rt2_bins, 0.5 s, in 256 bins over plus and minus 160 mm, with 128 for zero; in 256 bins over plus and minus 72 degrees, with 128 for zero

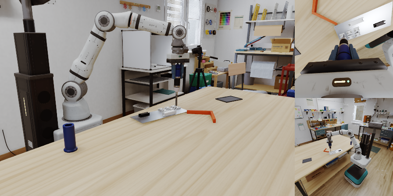R 398 -443 952, 0 1 -100, -87 49 0, 33. Base. Camera -617 -1092 1147, 74 62 -25, 64 -76 0

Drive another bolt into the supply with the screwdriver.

0 129 128 124 128 128 128 255 128 128 128
